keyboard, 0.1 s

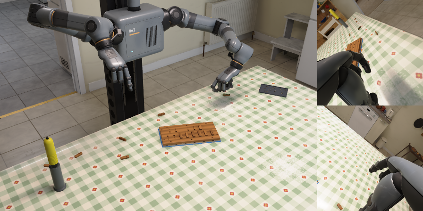R -158 604 1087, 0 100 0, 58 0 -81, 71, tips 17 -13 122, 29 105 124, 6 44 75, -13 40 67. L 309 857 1435, 2 100 -1, 85 -1 53, 28, tips 17 -16 108, 27 -77 109, 6 -44 74, -13 -40 66. Base. Camera 950, -1 55 84, 100 2 0

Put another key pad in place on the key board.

L> d9 f1 w20 e7 index 0 -1 0
